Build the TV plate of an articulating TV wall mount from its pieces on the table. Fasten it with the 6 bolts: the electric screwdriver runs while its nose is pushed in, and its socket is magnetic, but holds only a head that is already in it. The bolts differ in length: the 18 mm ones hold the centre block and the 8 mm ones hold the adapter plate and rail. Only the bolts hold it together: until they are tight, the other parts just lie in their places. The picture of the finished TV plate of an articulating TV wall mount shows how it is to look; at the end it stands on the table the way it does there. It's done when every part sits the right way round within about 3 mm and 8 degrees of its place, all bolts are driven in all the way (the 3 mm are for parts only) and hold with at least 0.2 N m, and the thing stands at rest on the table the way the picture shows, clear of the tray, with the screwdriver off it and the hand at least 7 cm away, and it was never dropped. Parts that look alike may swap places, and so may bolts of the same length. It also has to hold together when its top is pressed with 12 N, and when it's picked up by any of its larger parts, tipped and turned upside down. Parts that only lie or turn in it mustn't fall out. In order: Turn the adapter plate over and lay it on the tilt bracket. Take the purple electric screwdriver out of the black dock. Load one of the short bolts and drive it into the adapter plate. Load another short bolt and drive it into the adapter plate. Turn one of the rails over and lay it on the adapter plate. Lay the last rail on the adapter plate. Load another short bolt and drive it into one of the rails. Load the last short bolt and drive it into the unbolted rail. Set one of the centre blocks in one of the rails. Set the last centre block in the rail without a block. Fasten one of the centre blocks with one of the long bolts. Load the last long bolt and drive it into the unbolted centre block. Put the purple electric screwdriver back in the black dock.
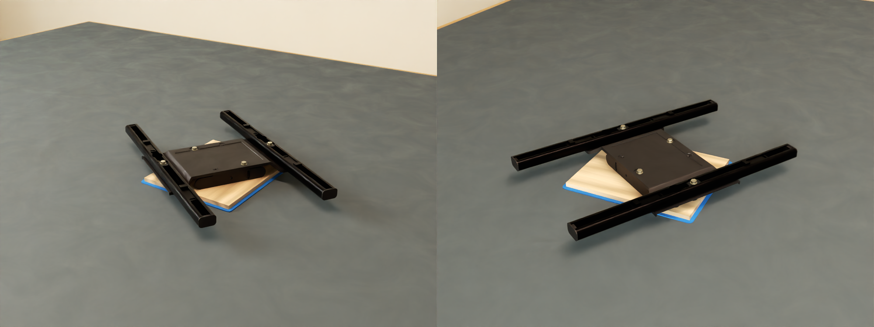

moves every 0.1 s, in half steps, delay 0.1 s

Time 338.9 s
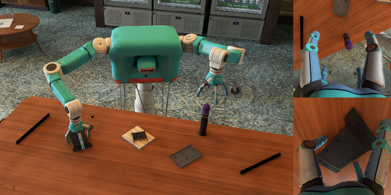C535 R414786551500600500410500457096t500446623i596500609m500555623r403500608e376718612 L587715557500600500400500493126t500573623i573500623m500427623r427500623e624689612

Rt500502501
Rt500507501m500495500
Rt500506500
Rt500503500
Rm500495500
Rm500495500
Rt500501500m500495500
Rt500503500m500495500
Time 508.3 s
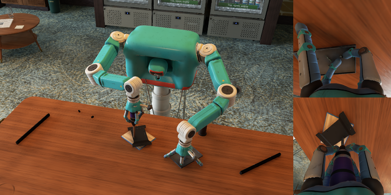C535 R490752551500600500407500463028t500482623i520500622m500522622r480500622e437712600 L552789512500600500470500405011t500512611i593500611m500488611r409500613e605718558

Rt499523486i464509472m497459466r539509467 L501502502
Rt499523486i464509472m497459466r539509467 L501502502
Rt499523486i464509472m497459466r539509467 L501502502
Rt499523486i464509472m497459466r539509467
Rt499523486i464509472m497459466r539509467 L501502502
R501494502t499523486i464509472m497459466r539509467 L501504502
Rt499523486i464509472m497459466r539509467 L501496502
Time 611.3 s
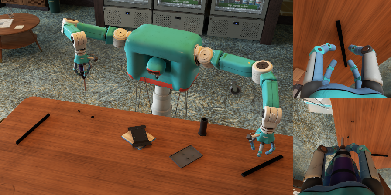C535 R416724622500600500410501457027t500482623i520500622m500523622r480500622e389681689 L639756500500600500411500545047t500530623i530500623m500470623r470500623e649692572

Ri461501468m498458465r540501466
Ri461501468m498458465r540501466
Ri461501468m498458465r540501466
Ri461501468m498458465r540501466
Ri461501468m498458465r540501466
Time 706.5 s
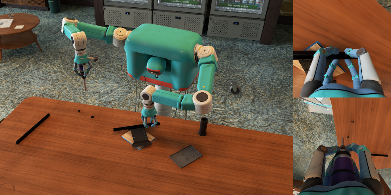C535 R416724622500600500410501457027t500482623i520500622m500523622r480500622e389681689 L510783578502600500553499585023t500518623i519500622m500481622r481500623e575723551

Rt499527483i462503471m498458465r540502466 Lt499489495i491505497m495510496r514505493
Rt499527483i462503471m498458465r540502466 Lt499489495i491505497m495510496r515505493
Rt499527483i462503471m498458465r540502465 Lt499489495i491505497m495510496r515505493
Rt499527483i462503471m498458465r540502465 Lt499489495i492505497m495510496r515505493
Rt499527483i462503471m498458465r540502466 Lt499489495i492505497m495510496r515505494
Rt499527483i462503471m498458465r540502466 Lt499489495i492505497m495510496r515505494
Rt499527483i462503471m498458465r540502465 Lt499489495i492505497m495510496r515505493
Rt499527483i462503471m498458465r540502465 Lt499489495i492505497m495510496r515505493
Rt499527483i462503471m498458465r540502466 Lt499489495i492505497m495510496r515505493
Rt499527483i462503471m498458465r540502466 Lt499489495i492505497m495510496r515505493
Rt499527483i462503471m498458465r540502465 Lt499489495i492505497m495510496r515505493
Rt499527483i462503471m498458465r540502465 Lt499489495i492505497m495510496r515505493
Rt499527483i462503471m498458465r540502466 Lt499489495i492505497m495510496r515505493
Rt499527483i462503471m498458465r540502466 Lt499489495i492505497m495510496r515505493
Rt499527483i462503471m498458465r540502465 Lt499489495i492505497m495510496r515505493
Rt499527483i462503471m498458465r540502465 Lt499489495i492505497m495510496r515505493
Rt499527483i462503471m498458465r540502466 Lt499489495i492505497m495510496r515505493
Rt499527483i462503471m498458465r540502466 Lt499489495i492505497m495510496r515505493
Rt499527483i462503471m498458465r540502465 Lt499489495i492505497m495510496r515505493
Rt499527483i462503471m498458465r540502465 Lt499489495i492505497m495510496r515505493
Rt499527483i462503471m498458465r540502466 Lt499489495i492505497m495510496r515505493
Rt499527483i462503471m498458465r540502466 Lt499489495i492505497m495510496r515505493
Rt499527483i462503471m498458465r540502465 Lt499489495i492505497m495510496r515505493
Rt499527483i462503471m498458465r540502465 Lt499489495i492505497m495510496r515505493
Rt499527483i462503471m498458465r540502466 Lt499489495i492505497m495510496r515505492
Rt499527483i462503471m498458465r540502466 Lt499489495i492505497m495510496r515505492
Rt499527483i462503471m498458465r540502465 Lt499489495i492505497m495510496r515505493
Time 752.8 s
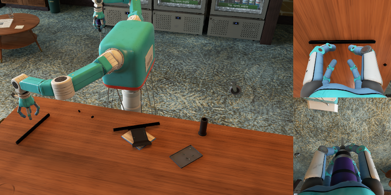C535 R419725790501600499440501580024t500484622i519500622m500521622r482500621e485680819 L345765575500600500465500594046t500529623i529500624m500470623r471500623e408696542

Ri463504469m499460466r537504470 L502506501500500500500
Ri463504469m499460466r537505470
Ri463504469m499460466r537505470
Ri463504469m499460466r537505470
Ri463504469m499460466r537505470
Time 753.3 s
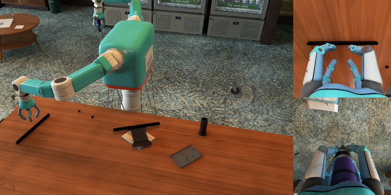C535 R419725790501600499440501580024t500484622i519500622m500521622r482500621e485680819 L345767575501600500465500594046t500529623i529500624m500470623r471500623e408698542

Ri463504469m499460466r537505470
Ri463504469m499460466r537505470
Ri463504469m499460466r537505470
Ri463504469m499460466r537505470
Ri463504469m499460466r537505470
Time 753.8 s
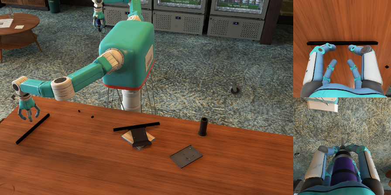C535 R419725790501600499440501580024t500484622i519500622m500521622r482500621e485680819 L345767575500600500465500594046t500529623i529500624m500470623r471500623e408698542

Ri463504469m499460466r537505470
Ri463504469m499460465r537505470
Ri463504469m499460465r537505470
Ri463504469m499460466r537505470
Ri463504469m499460466r537505470
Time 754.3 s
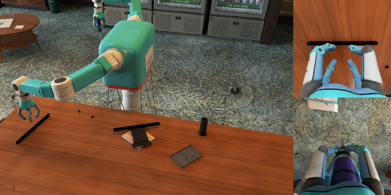C535 R419725790501600499440501580024t500484622i519500622m500521622r482500621e485680819 L345767575500600500465500594046t500529623i529500624m500470623r471500623e408698542

Ri463504469m499460465r537505470
Ri463504469m499460465r537505470
Ri463504469m499460465r537505470
Ri463504469m499460465r537505470
Ri463504469m499460465r537505470
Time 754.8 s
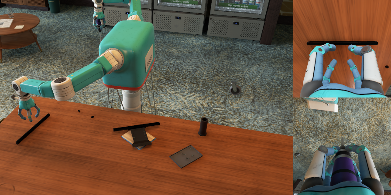C535 R419725790501600499440501580024t500484622i519500622m500521622r482500621e485680819 L345767575500600500465500594046t500529623i529500624m500470623r471500623e408698542

Ri463504469m499460465r537505470
Ri463504469m499460465r537505470
Ri463505469m499460465r537505470
Ri463505469m499460465r537505470
Ri463505469m499460465r537505470
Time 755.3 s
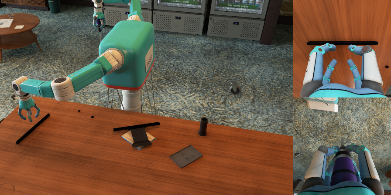C535 R419725790501600499440501580024t500484622i519500622m500521622r482500621e485680819 L345767575500600500465500594046t500529623i529500624m500470623r471500623e408698542

Ri463505469m499460465r537505470
Ri463505469m499460465r537505470
Ri463505469m499460465r537505470
Ri463505469m499460466r537505471
Ri463505469m499460466r537505471
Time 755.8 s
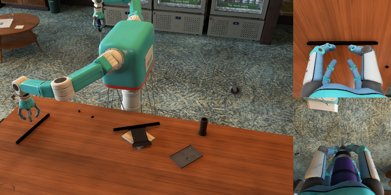C535 R419725790501600499440501580024t500484622i519500622m500521622r482500621e485680819 L345767575500600500465500594046t500529623i529500624m500470623r471500623e408698542

Ri463505469m499460465r537505470
Ri463505469m499460465r537505470
Ri463505469m499460465r537505470
Ri463505469m499460466r537505471
Ri463505469m499460466r537505471
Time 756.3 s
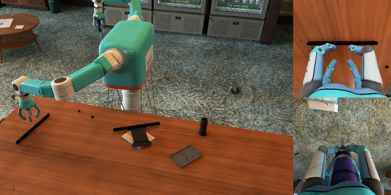C535 R419725790501600499440501580024t500484622i519500622m500521622r482500621e485680819 L345767575500600500465500594046t500529623i529500624m500470623r471500623e408698542

Ri463505469m499460466r537505471
Ri463505469m499460465r537505470
Ri463505469m499460465r537505470
Ri463505469m499460466r537505471
Ri463505469m499460466r537505471
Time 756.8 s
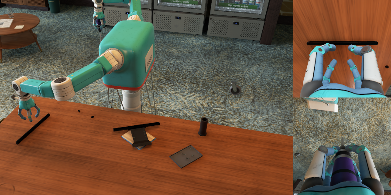C535 R419725790501600499440501580024t500484622i519500622m500521622r482500621e485680819 L345767575500600500465500594046t500529623i529500624m500470623r471500623e408698542

Ri463505469m499460466r537505471
Ri463505469m499460465r537505470
Ri463505469m499460465r537505470
Ri463505469m499460466r537505471
Ri463505469m499460466r537505471
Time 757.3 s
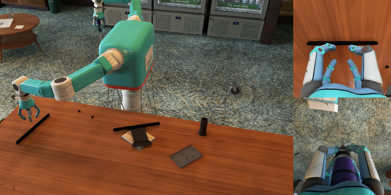C535 R419725790501600499440501580024t500484622i519500622m500521622r482500621e485680819 L345767575500600500465500594046t500529623i529500624m500470623r471500623e408698542

Ri463505469m499460466r537505471
Ri463505469r537505471
Ri463505469r537505471
Ri463505469r537505471
Ri463505469r537505471
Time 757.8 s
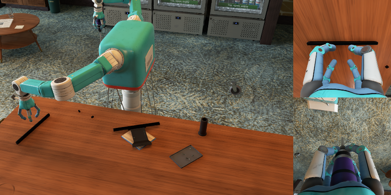C535 R419725790501600499440501580024t500484622i519500622m500521622r482500622e485680819 L345767575500600500465500594046t500529623i529500624m500470623r471500623e408698542

Ri463505469r537505471
Ri463505469r537505471
Ri463505469r537505471
Ri463505469r537505471
Ri463505469r537505471
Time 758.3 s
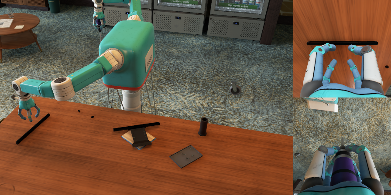C535 R419725790501600499440501580024t500484622i519500622m500521622r482500622e485680819 L345767575500600500465500594046t500529623i529500624m500470623r471500623e408698542

Ri463505469r537505471
Ri463505469r537505471
Ri463505469r537505471
Ri463505469r537505471
Ri463505469r537505471
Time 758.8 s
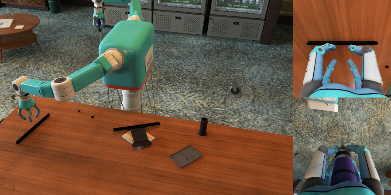C535 R419725790501600499440501580024t500484622i519500622m500521622r482500622e485680819 L345767575500600500465500594046t500529623i529500624m500470623r471500623e408698542

Ri463505469r537505471 L501498498
Ri463505469r537505471 L503514499
Ri463505469r537505471 L505534499
Ri463505469r537505471 L504552498502498501500
Ri463505469r537505471 L504564498
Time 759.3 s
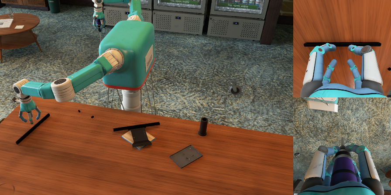C535 R419725790501600499440501580024t500484622i519500622m500521622r482500622e485680819 L345772575500600500465500594046t500529623i529500624m500470623r471500623e408699542

Ri463505469r537505471 L504558498
Ri463505469r537505471 L504542498
Ri463505469r537505471 L506520497
Ri463505469r537505471 L511504497
Ri463505469r537505471 L515496495
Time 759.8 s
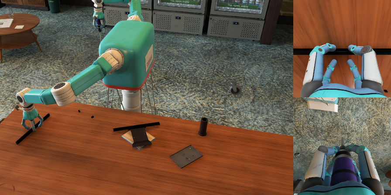C535 R419725790501600499440501580024t500484622i519500622m500521622r482500622e485680819 L346785574500600501465500594046t500529623i529500624m500470623r471500623e407706543

Ri463505469r537505471 L515496495
Ri463505469r537505471 L515496495
Ri463505469r537505471 L514492492
Ri463505469r537505471 L513480494
Rt500527479m500461468r537500469 L511468497
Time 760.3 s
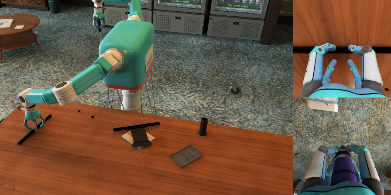C535 R419725790501600500440501580023t500484622i518500622m500521622r482500622e485680819 L350784573500600500465500593046t500529623i530500624m500470623r471500623e410703541

Rt500526480 L507454511
L508444530
L512442551
L516448572e484486511
Rt500526481e500500500 L514462566498500499500
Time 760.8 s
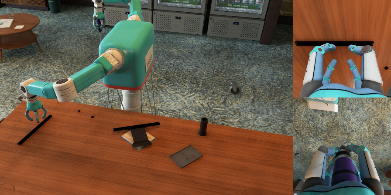C535 R419725790501600499440501580022t500485621i518500622m500521622r482500622e485680819 L353771581500600500465500594046t500529623i530500624m500470623r471500623e411698541

L511472548e482498510
L508486526
R500490500
hold
hold
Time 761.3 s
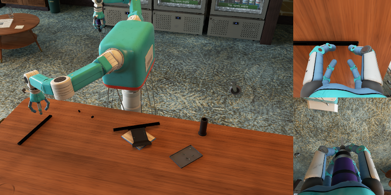C535 R419725790501600500440501580022t500485621i518500622m500521622r482500622e485680819 L355766590500600499465501593046t500529623i530500624m500470623r471500623e407697543

hold
hold
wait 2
L500496500
Rm500460467
hold
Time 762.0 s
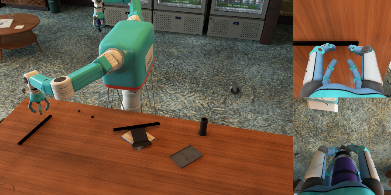C535 R419725790501600499440501580022t500485621i518500622m500521622r482500622e484680819 L354767590500600500465501594046t500529623i530500624m500470623r471500623e407697543

Rr537501469
Rt500525481i463501468r537501469
Ri463501468r537501469
Ri463501468r537501469
Ri463501468r537501469
Rt500525482i463501468r537501469
Ri463501468r537501469
Ri463501468r537501469
Ri463501468r537501469
Ri463501468r537501469
Ri463501468r537501469
Ri463501468r537501469
Ri463501468r537501469
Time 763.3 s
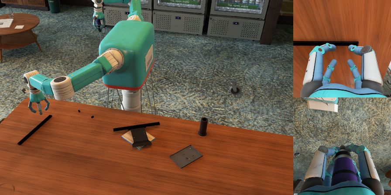C535 R419725790501600499440501580022t500485621i518500622m500521622r482500622e484680819 L354766590500600500465501594046t500529623i530500624m500470623r471500623e407697543

Ri463501468r537501469
Ri463501468r537501469
Ri463501468r537501469
Ri463501468r537501469
Ri463501468r537501469
Ri463501468r537501469
Ri463501468r537501469
Ri463501468r537501469
Ri463501468m500460466r537501469
Ri463501468r537501469
Ri463501468r537501469
Ri463501468r537501469
Ri463501468r537501469
Ri463501468r537501469
Rt500525483i463501468r537502469
Ri463502468r537502469
Ri463502468r537502469
Ri463502468r537502469
Ri463502468r537502469
Ri463502468r537502469
Ri463502468r537502469
Ri463502468r537502469
Ri463502468r537502469
Ri463502468r537502469
Ri463502468r537502469
Ri463502468r537502469
Ri463502468r537502469
Rt500524483i463502468r537502469
Ri463502468r537502469
Ri463502468r537502469
Ri463502468r537502469
Ri463502468r537502469
Ri463502467r537502468
Ri463502467r537502468
Ri463502467r537502468
Ri463502467r537502468
Ri463502467r537502468
Ri463502467r537502468
Ri463502467r537502468
Ri463502467m501460465r537502468
Ri463502467r537502468
Ri463502467r537502468
Ri463502467r537502468
Ri463502467m501460465r537502468
Ri463502467m501460465r537502468
Ri463502467m501460465r537502468
Ri463502467m501460465r537502468
Rt500524484i463502467m501460465r537503469
Ri463502467m501460465r537503469
Ri463502468m501460465r537503469
Ri463502468m501460465r537503469
Ri463503467m501460465r537503469
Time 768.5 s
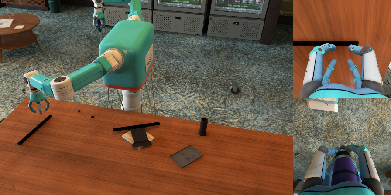C535 R419725790501600499440501580022t500485622i518500622m500521622r482500622e484680819 L354766590500600500465501594046t500529623i530500624m500470623r471500623e407697543

Ri463503467m501460465r537503469
Ri463503467m501460465r537503469
Ri463503467m501460465r537503469
Ri463503467r537503468
Ri463503467r537503468
Ri462503467m501460464r537503468
Ri462503467m501460464r537503468
Ri462503467m501460464r537503468
Rt500523484i462503467m501460464r537503468
Ri462503467m501460464r537503468
Ri462503467m501460464r537503469
Ri462503467m501460464r537503469
Rt500523485i462503467m501460464r537503469
Ri462503467m501460464r537503469
Ri462503467r537503469
Ri462503467r537503469
Ri462503467m501459464r537503469
Ri462503467m501459464r537503469
Ri462503467m501459464r537503469
Ri462503467m501459464r537503469
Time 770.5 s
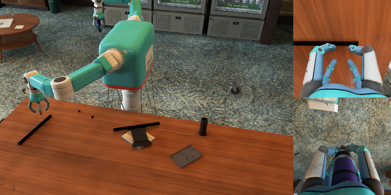C535 R419725790501600499440501580022t500485622i518500622m500521622r482500622e484680819 L354766590500600500465501594046t500529623i530500624m500470623r471500623e407697543

Ri462503467m501459464r537503469
Ri462503467r537503469
Ri462503467r537503469
Ri462503467m501459463r537503469
Ri462503466m501459463r537503468
Ri462503466m501459463r537503468
Ri462503466m501459463r537503468
Ri462503467m501459463r537503469
Ri462503466m501459463r537503468
Ri462503466m501459463r537503468
Ri462503467m501459463r537503469
Ri462503467m501459463r537503469
Ri462503467m501459463r537503469
Ri462503467m501459463r537503469
Rt500522486i462503467m501459463r537503469
Ri462503467m501459463r537503469
Ri462503467m501459463r537503469
Ri462503467m501459463r537503469
Ri462503467m501459463r537503469
Ri462503467m501459463r537503469 L503498499
Ri462503467m501459463r537503469 L503514499
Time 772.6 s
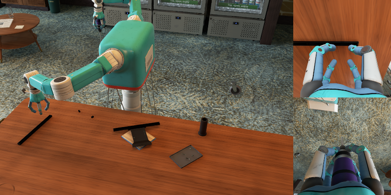C535 R419725790501600499440501580022t500485622i518500622m500521622r482500622e484680819 L354766590500600500465501594046t500529623i530500624m500470623r471500623e407697543

Ri462503467r537503469 L503536499
Ri462503466m501459462r537503469 L503558502
Ri462503466m501459462r537503469 L503572502502498501500
Ri462503466m501459462r537503469 L503564499
Ri462503466m501459462r537503469 L504546498
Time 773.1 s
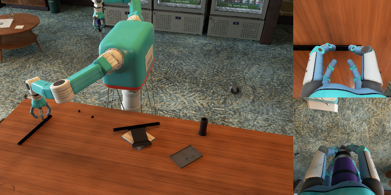C535 R419725790501600499440501580022t500485622i518500622m500521622r482500622e485680819 L355779590500600500464500593046t500529623i530500624m500470623r471500623e406703544

Ri462503466m501459462r537503469 L503520499
Ri462503466m501459462r537503469
Ri462503466m501459462r537503469 L500496500
Ri462503466m501459462r537503469
Ri462503466m501459462r537503469
Ri462503466m501459462r537503469
Ri462503466m501459462r537503469
Ri462503466m501459462r537503469
Ri462503466m501459462r537503469 L501498498
Ri462503466m501459462r537503469 L501500498
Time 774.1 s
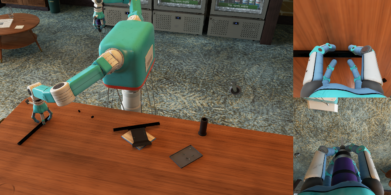C535 R419725790501600499440501580022t500485622i518500622m500521622r482500622e485680819 L355785590500600500464500593046t500529623i530500624m500470623r471500623e406707544

Ri462503466m501459462r537503469 L502502501
Ri462503466m501459462r537503469 L502502501
Ri462503466m501459462r537503469 L501502498
Ri462503466m501459462r537503469 L501502498
Rt500522487i462503466m501459462r537503469 L501502498
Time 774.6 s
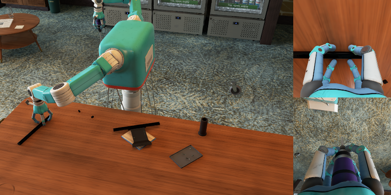C535 R419725790501600499440501580022t500485622i518500622m500521622r482500622e484680819 L355787590500600500464500593046t500529623i530500624m500470623r471500623e406707544

Ri462503466m501459462r537503469 L503502499
Ri462503466r537503469 L502502501
Ri462503466m501459461r537503469 L501498498
Rt500522486i462503466m501459461r536503469
Ri462503466m501459461r536503469
Ri462503466m501459461r536503469
Ri462503466m501459461r536504469
Ri462503466m501459461r536504469 Li500500499
Ri462503466m501459461r536504469
Ri462503466m501459461r536504469
Ri462503466m501459461r536504469 L502496501i501500500
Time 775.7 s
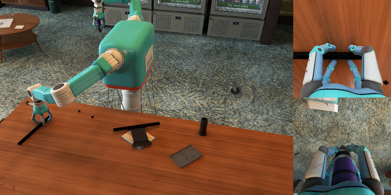C535 R419725790501600499440501580022t500485622i518500622m500521622r482500622e484680819 L355787590500600500464500593045t500529623i529500622m500471623r471500623e406708545

Ri462503466m501459461r536504469
Ri462503466m501459461r536504469 Lt500495500i497500501m500505500r505500500
Ri462503466m501459461r536504469
Ri462503466m501459461r536504469 Lt500494500i496500500m500505500r505500500
Ri462503466m501459461r536504469 Lt500494500i495500500m500505500r505500500
Ri462503466m501459461r536504469 Lt500495500i495500500m500505500r505500500
Ri462503466m501459461r536504470 Lt500495500i495500500m500505500r505500500
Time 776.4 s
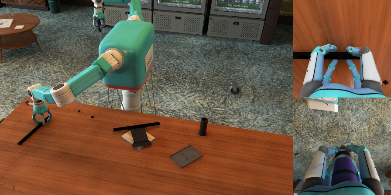C535 R419725790501600499440501580022t500485622i518500622m500521622r482500622e484680819 L355787590500600500464500593034t500523623i526500623m500476623r476500623e406708545

Ri462503466m501459461r536504470 Lt500494500i495500500m500505500r506500500
Ri462503466m501459461r536504470 Lt500500499i495500500m500500499r500500499
Ri462503466m501459461r536504470 L501498498t500500499i495500500m500500499r500500499
Rt500521487i462503466m501459461r536504470 Lt500493497i494500498m500507497r508500497
Ri462503466m501459461r536504470 Lt500484494i484500492m500519492r520500491
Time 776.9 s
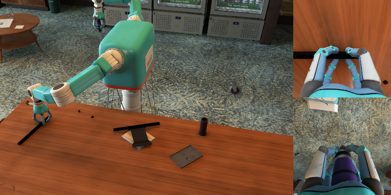C535 R419725790501600499440501580022t500485622i518500622m500521622r482500622e484680819 L355787590500600500464500593029t500520624i520500624m500478623r478500623e406708545

Ri462503466m501459461r536504470 Lt500478489i474500484m500529484r530500483
Ri462503465m501459460r536504469 Lt500478487i472500481m500530481r531500480
Ri462503465m501459460r536504469 Li473500482m500529482r530500481
Ri462503466m501459461r536504470
Ri462504466m501459461r536504470
Ri462504466m501459461r536504470 Li474500484r530500482
Ri462504465m501458460r536504469
Ri462504465m501458460r536504469
Ri462504466m501459461r536504470
Ri462504466m501459461r536504470 L502490501m499528483
Ri462504466m501459461r536504470 L503478499m499528483
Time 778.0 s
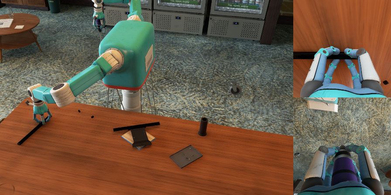C535 R419725790501600499440501580022t500485622i518500622m500521622r482500622e484680819 L355787590500600500464500593022t500517623i517500622m500481622r481500623e406708545

Ri462504466m501458460r536504470 L501460498m499528483
Ri462504466m501458460r536504470 L500442500m499528483
Ri462504466m501459461r536504470 L502428501m499528483
Ri462504466m501459461r536504470 L502418501m499528483
Ri462504466m501459461r536504470 L502416501m499528483
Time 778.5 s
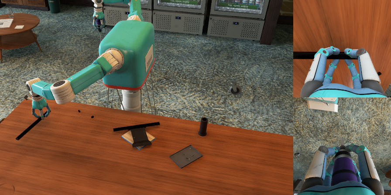C535 R419725790501600499440501580022t500485622i518500622m500521622r482500622e484680819 L355776590500600500464500593022t500517623i517500622m500481622r481500623e407702543

Ri462504466m501458460r536504470 L501420498m499528483
Ri462504466m501458460r536504470 L501432498m499528483
Ri462504466m501459461r536504470 L501450498m499528483
Ri462504466m501459461r536504470 L501468498m499528483
Ri462504465m501459460r536504469 L501482498m499528483
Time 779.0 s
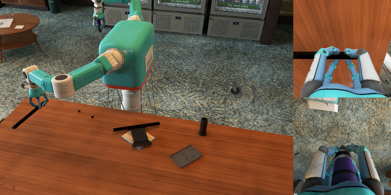C535 R419725790501600499440501580022t500485622i518500622m500521622r482500622e484680819 L355758590500600500464500593022t500517623i517500622m500481622r481500623e409694542

Ri462504466m501458460r536504470 Lm499528483
Ri462504466m501459460r536504470 Lm499528483
Ri462504466m501459461r536504470 Lm498528483
Ri462504466m501459461r536504470 Lm498528483
Ri462504466m501458460r536504470 Lm498528483
Ri462504466m501458460r536504470 Lm498528483
Ri462504465m501459460r536504470 Lm498528483 E499500
Ri462504466m501459461r536504470 Lm498528483 E486500
Ri462504465m501459460r536504470 Li474500483m498528483r530500481 E459500
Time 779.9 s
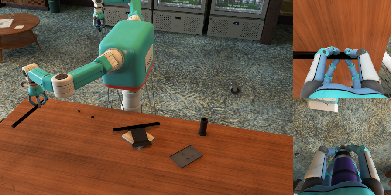C535 R419725790501600499440501580022t500485622i518500622m500521622r482500622e484680819 L355756590500600500464500593022t500517623i517500622m500481622r481500623e409693542

Ri462504465m501458460r536504470 Lm498528483 E426500
Ri462504465m501459460r536504470 L502496501m498528483 E397500
Ri462504465m501459460r536504470 Lm498528483 E381500
Ri462504465m501459460r536504470 Lm498528483 E382500
Ri462504465m501459460r536504470 Lm498528483 E400500
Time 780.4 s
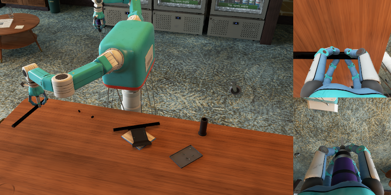C535 R419725790501600499440501580022t500485622i518500622m500521622r482500622e485680819 L355756590500600500464500593022t500517623i517500622m500481622r481500623e409693542

Ri462504465m501459460r536504470 Lm498528483 E432500
Ri462504465m501459460r536504470 Lm498528483
Ri462504465m501459460r536504470 Lm498528483
Ri462504465m501459460r536504470 Lm498528483
Ri462504465m501459460r536504470 Lm498528483
